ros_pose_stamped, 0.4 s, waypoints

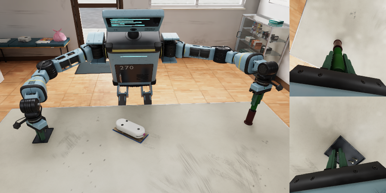R 572 -508 16, 0 0 -100, -56 -83 0, 9. L 495 680 150, 1 0 -100, 34 -94 0, 30. Camera 1402 -4 785, -84 5 -54, 6 100 0
right_pose: {position: {x: 0.5719, y: -0.5085, z: 0.0162}, orientation: {x: -0.957, y: 0.290, z: -0.001, w: 0.001}}
right_gripper: {position: 0.0086}
left_pose: {position: {x: 0.4948, y: 0.6799, z: 0.1504}, orientation: {x: 0.985, y: 0.172, z: 0.003, w: 0.000}}
left_gripper: {position: 0.0297}

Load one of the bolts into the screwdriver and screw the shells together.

right_pose: {position: {x: 0.5724, y: -0.5081, z: 0.0162}, orientation: {x: -0.955, y: 0.296, z: 0.001, w: 0.000}}
right_gripper: {position: 0.0187}
left_pose: {position: {x: 0.4953, y: 0.6799, z: 0.1507}, orientation: {x: 0.985, y: 0.173, z: 0.003, w: -0.001}}
left_gripper: {position: 0.0002}
